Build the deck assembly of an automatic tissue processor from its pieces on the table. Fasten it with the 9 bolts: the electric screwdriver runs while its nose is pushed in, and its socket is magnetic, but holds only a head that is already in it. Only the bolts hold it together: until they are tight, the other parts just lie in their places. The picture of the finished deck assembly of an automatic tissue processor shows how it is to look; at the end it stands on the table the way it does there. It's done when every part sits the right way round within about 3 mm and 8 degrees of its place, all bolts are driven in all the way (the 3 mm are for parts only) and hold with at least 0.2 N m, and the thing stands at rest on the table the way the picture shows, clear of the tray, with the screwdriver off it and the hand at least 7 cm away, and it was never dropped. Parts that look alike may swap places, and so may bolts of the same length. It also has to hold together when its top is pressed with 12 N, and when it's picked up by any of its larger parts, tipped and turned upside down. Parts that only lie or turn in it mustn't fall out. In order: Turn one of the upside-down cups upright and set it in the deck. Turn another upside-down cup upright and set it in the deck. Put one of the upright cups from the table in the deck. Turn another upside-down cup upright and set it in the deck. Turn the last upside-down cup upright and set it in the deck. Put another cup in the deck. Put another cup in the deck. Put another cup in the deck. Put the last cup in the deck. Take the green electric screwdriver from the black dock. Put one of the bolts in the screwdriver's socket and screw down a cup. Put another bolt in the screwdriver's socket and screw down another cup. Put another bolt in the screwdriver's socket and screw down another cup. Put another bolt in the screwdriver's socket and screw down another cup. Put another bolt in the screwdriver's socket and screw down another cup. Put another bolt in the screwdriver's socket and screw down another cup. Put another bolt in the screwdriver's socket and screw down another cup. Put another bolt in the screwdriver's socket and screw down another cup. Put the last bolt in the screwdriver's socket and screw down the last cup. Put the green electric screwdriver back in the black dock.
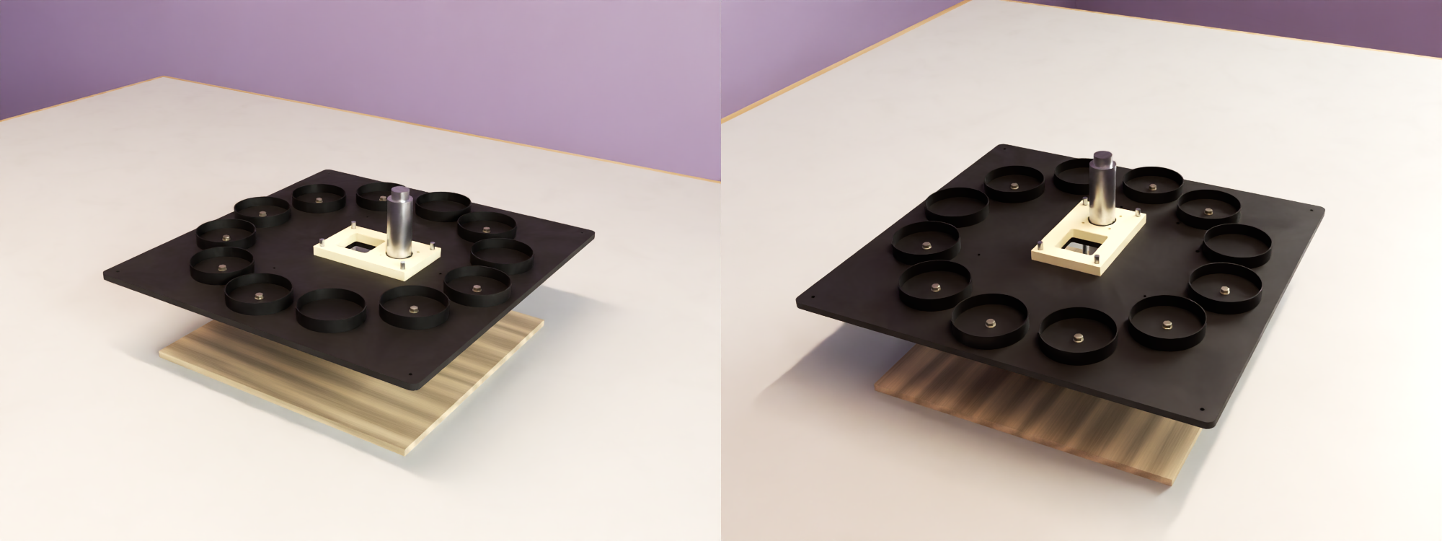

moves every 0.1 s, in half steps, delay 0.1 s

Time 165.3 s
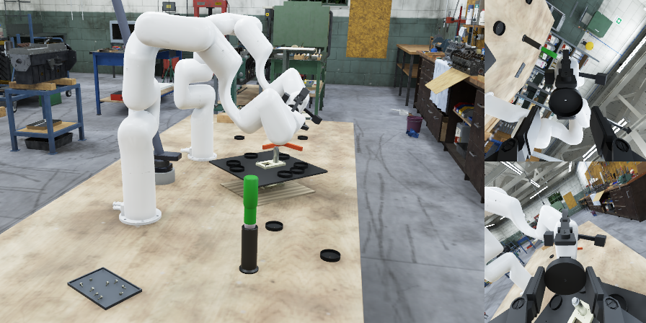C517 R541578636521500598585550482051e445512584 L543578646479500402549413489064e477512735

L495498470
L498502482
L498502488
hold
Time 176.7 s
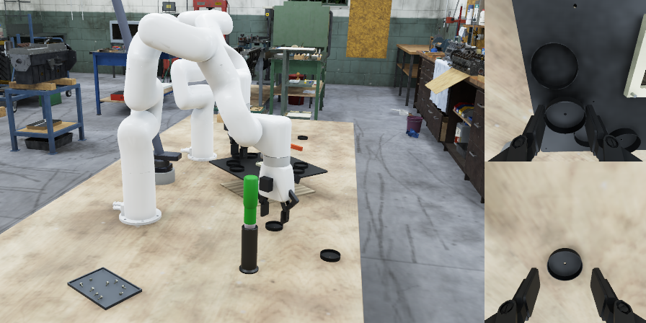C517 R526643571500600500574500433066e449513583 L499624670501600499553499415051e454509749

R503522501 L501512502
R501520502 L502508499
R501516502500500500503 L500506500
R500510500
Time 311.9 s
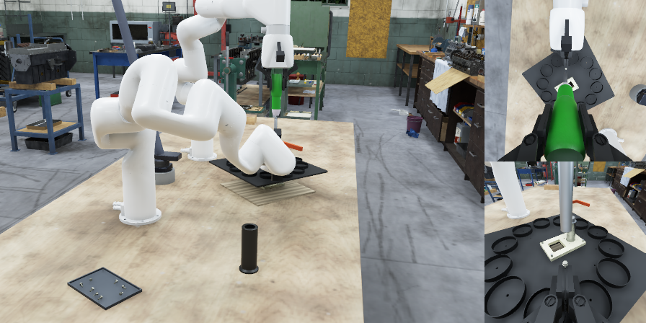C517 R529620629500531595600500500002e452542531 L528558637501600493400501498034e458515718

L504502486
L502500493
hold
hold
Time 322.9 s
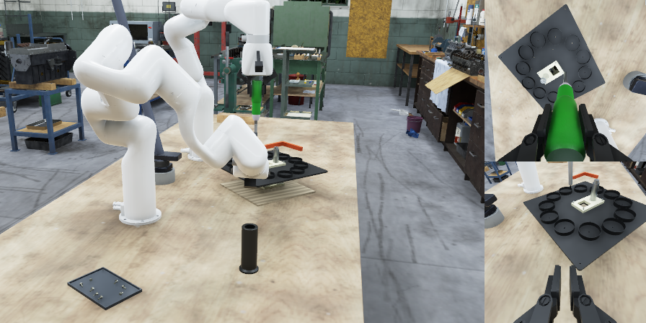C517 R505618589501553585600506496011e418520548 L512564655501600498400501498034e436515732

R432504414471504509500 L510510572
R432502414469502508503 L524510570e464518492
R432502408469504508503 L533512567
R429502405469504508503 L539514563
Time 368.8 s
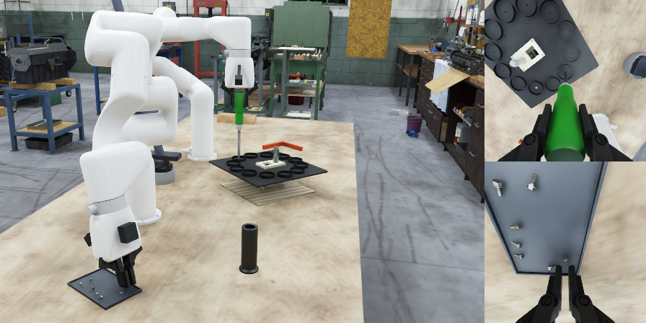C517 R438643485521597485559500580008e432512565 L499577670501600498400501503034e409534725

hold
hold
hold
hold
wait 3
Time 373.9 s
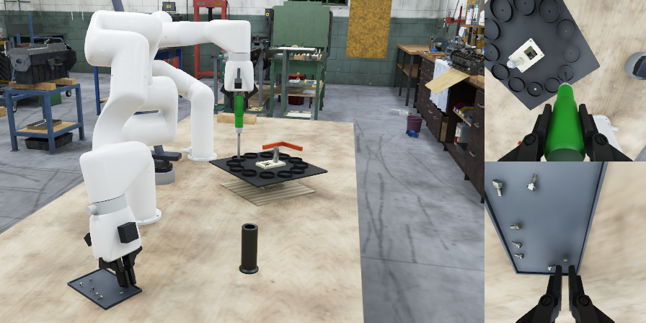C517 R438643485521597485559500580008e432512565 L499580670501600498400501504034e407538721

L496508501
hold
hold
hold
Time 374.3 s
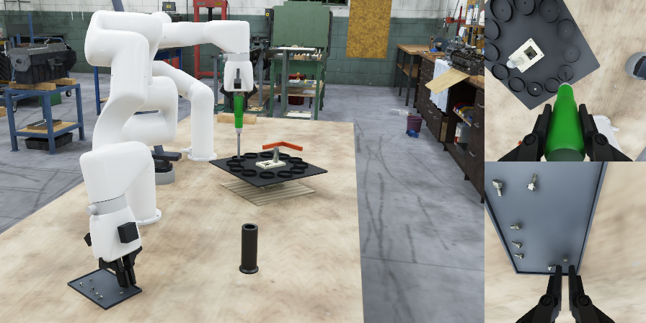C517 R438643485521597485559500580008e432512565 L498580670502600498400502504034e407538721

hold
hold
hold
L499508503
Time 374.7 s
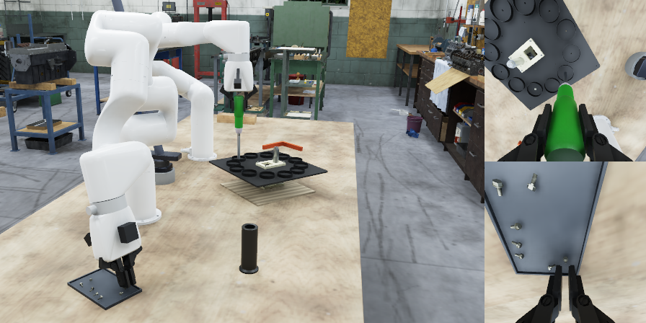C517 R438643485521597485559500580008e432512565 L498580670502600498400502503034e407538721

hold
hold
L498508501
hold
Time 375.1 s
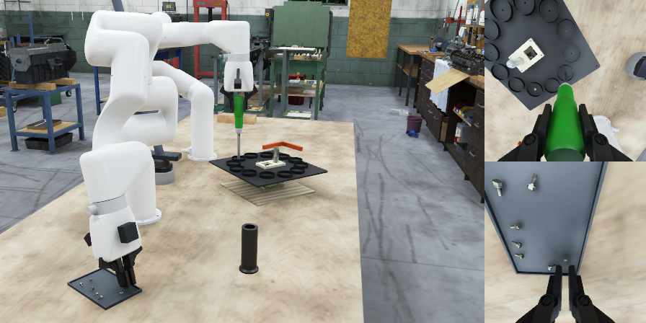C517 R438643485521597485559500580008e432512565 L498581670502600498400502503034e407539721

L498510501
hold
hold
hold
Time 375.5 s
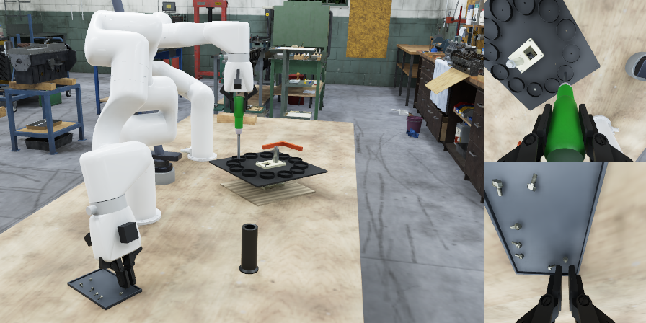C517 R438643485521597485559500580008e432512565 L498581670502600498400502503034e406539721

hold
L498508501
R502502499
R502504499 L498510501
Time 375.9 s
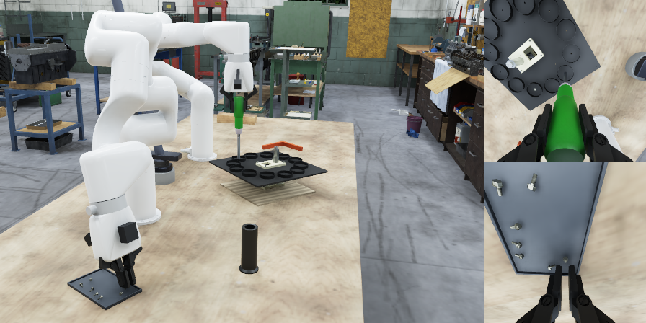C517 R438643485521597485560500580008e432512565 L498581670502600498400502503034e406539721

R504506499
R501508497
R502510499
R500510500
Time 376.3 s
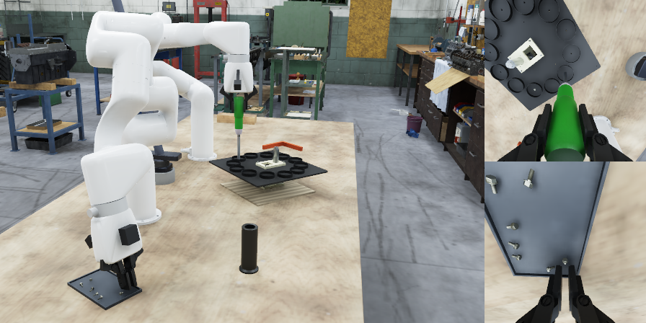C517 R439645484521597485559500580008e433513564 L498581670502600498400502503034e406539721

R500508500
R500508500 L498508501
R500500500
hold
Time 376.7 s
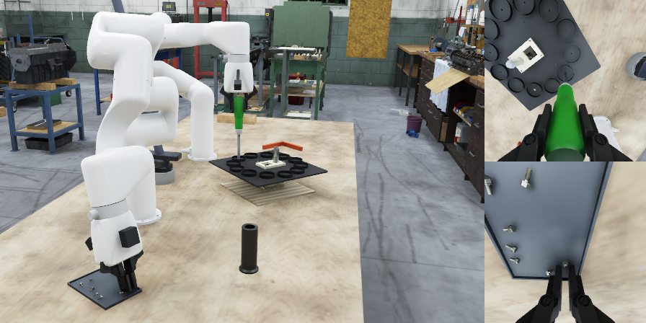C517 R439646484521597485559500580008e433513563 L498581670502600498400502503034e406539721

hold
hold
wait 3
L499510503
hold
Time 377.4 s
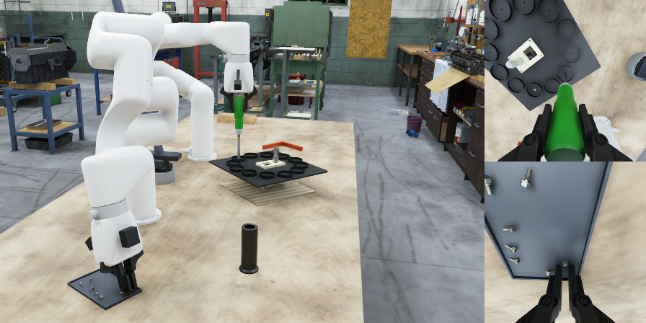C517 R439646484521597485559500580008e433513563 L498581670502600498400502503034e406539721

hold
L498508501
hold
hold
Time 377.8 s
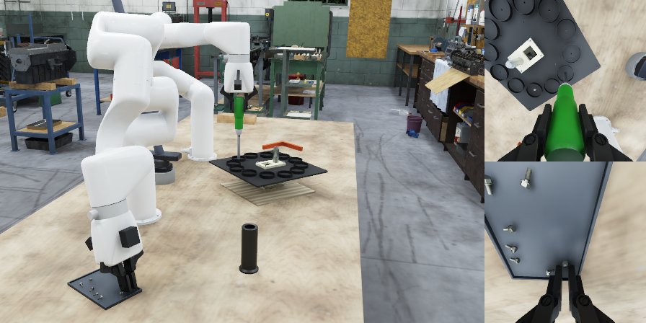C517 R439646484521597485559500580008e433513563 L499582670502600498400502503034e406539721

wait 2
R500500500500500500495 L498506501
L500500500
R500502500 L502490499
R500502500500500500495 L502478499
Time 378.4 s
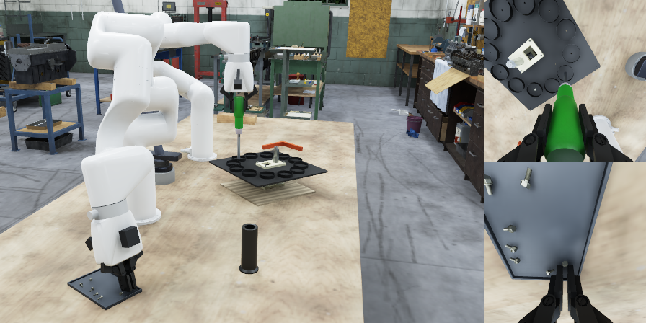C517 R439646484521597485559500580003e433513563 L499581670501600498400502504034e407538721

L500464500
L500452500
L500460500
L502472499
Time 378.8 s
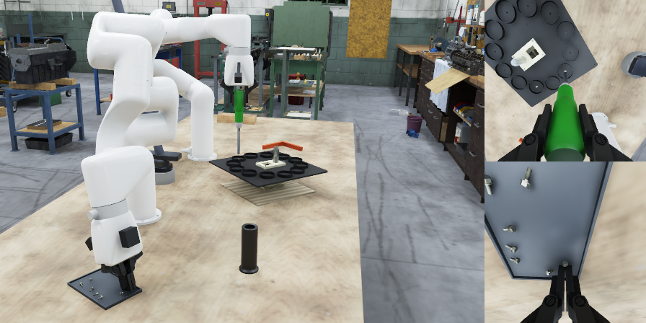C517 R439646484521597485560500580002e433513563 L499574670501600498400501503034e408537721

L500484500
hold
L500496500
hold
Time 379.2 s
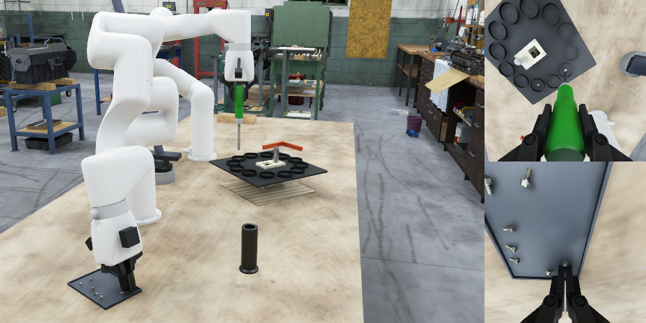C517 R439646484521597485560500580002e433513563 L499572670501600498400501503034e409536721

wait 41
R501492502 L503496495
R501478502 L509494489
R511460515500496500500 L518490478
R528450537501490502500 L526488469
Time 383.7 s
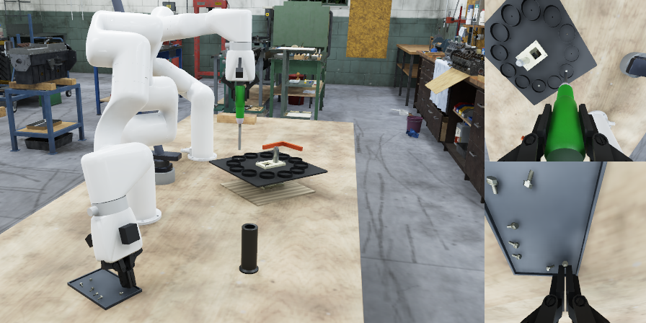C517 R439642485521597485559500581002e431512567 L501571668501600498400501503034e412534720

R544446562501476504500 L533484458
R552444574500458506500 L539482450
R551450576502442508500 L544478445
R545454572502434508500 L549476441
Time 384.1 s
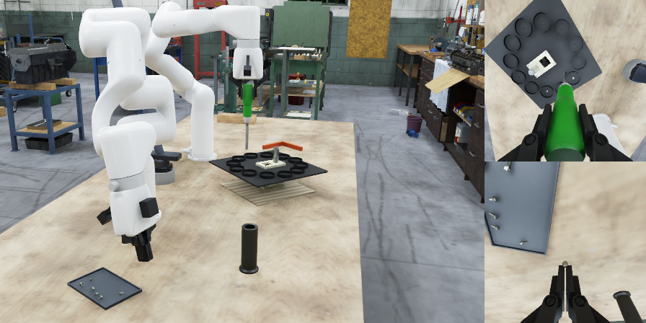C517 R448632497520597489541502591002e422509581 L507568660501600499400501503034e418530716

R539462565504430507500 L553476440
R537466558504428505500 L553476440
R536474554505426503500 L549476443
R533476553506426500500 L546478446
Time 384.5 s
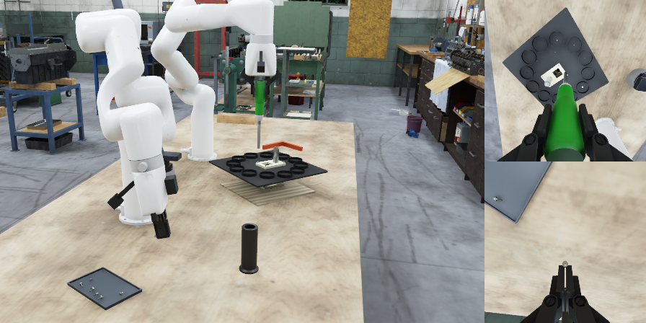C517 R457624511518598500487502599002e412511595 L518563646501600499400501503034e436525708

R533480553506428498500 L540482452
R534482548505428496500 L534486456
R536486548507430496500 L528488462
R537486551506428494500 L526490469
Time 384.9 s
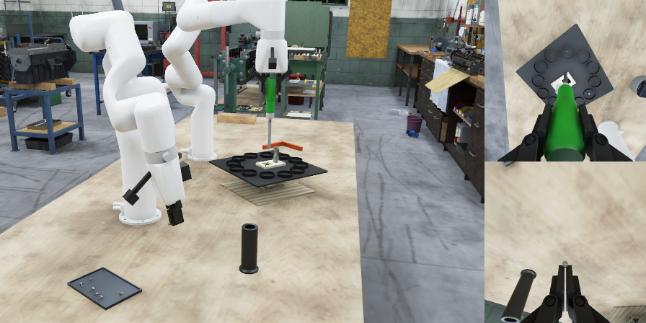C517 R463620522516598512441500581002e407512597 L526560637501600499400501503034e448525703

R537488551506430492500 L521492479
R537488551507428487500 L514494485
R537490551508430487500 L508496491
R537492551508432485500
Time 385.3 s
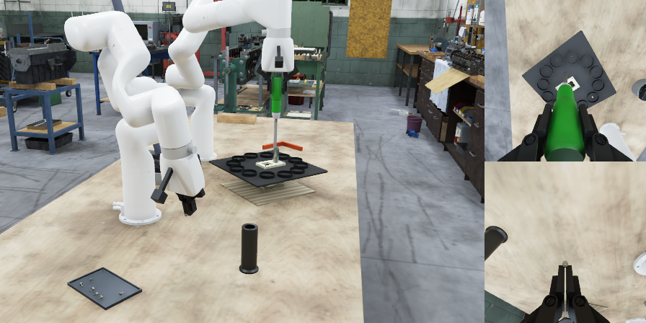C517 R471618532514596524409503542002e404512594 L529559633501600498400501504034e453526700

R537494553507432483500 L502498499
R537496553507432481500
R537496553508434479500
R536498554507434477500
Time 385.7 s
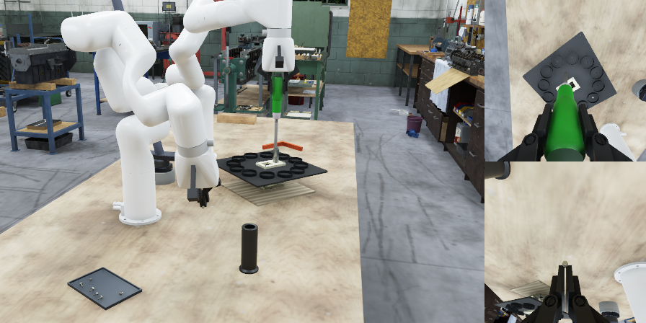C517 R477617542512594533401512501002e404512591 L529559633501600498400501503034e453526700

R535496552509434474500
R532498551509436474500
R534498550510436472500
R534500550510438472500
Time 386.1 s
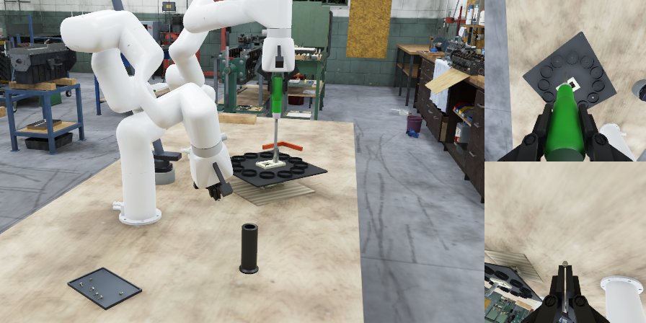C517 R485617554510589544418532454002e405512585 L529559633501600498400501503034e453526700

R535498552509438470500
R534498554510438465500
R533498553510440464500
R535500552512442463500
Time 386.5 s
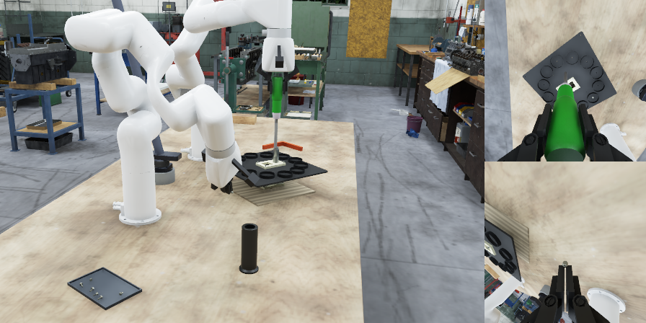C517 R492616564508584554454551427002e410511580 L529559633501600498400501503034e453526700

R536500554512442463500
R534500550513444460500
R535500552512444459500
R535500552512446457500
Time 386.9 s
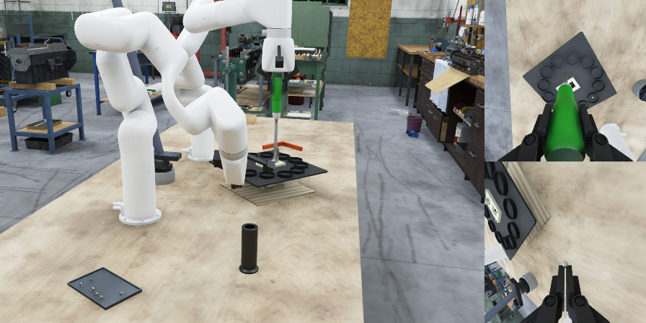C517 R500617575505577563501563423002e417510578 L529559633501600498400501503034e453526700

R537496553513446454500
R536496554513448454500
R535496552512450452500
R536500554514450450500
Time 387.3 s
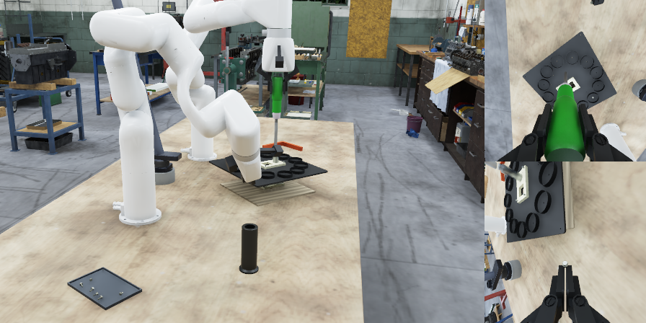C517 R506616585504571571544562435002e424510578 L529559633501600498400501503034e453526700

R537500551514452450500
R535500552514454450500
R536500556515454447500
R537502558515458447500
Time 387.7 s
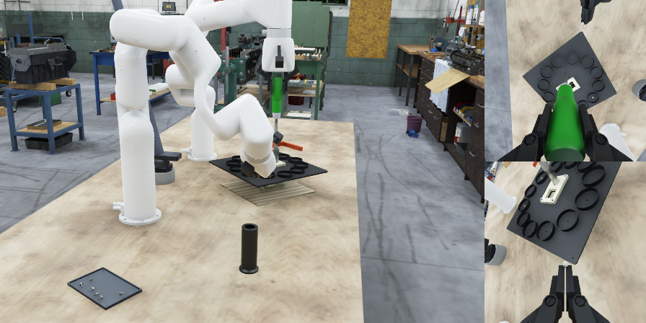C517 R515616597502562579585541466002e437510581 L529559633501600498400501503034e453526700

R545502570515458447500
R551502583515462447500
R550504587513470454500
R543506585510480465500
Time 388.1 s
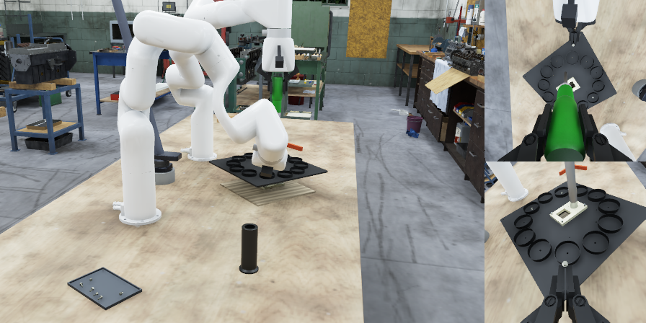C517 R523616611500554584599513492002e446512585 L529559633501600498400501503034e453526700

R529508575506488479500
R516512564
R506512546
R501512535
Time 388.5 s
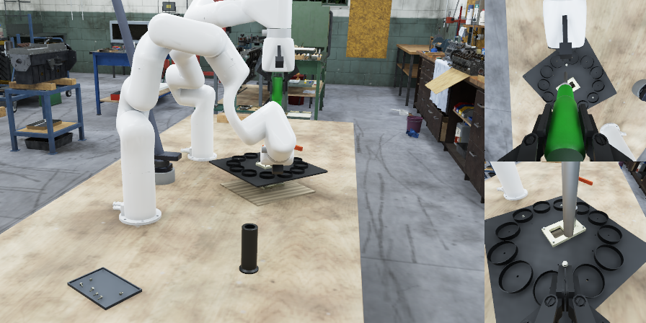C517 R529619626500551586600500500002e453515590 L529559633501600498400501503034e453526700

R500506519
hold
R499500503
hold
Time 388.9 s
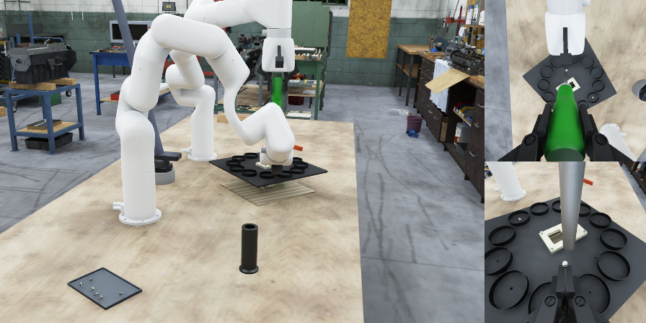C517 R529619629501551586600500499002e453515591 L529559633501600498400501503034e453526700

hold
hold
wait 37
L498506501
L496516501
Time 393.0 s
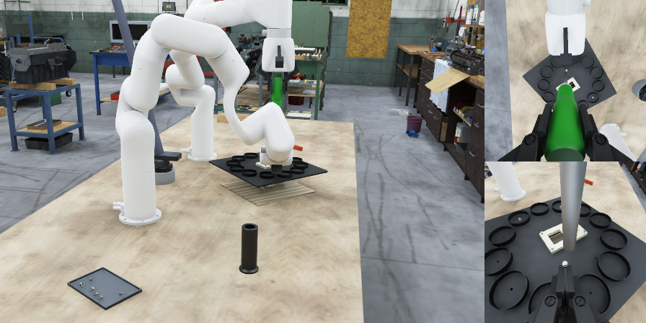C517 R528619629500551586600500499002e453515591 L529559633501600498400501503034e453526700

L496526501e482506495
L498530501
L496528499
L498518501
